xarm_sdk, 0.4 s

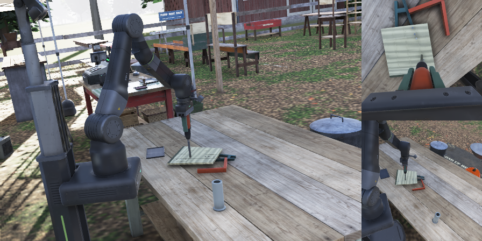R 390 298 182, 0 0 -100, -36 -93 0, 36. Base. Camera 412 -1543 740, -3 96 -27, 99 -1 -11
arm.set_servo_cartesian([390.2, 297.8, 181.7, 180.0, 0.0, -21.1])
arm.set_gripper_position(281)
base.move(0.0, 0.0, 0.0)

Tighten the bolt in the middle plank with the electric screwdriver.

arm.set_servo_cartesian([390.4, 297.2, 178.9, 180.0, 0.1, -21.0])
arm.set_gripper_position(0)
base.move(0.0, -0.1, 0.0)
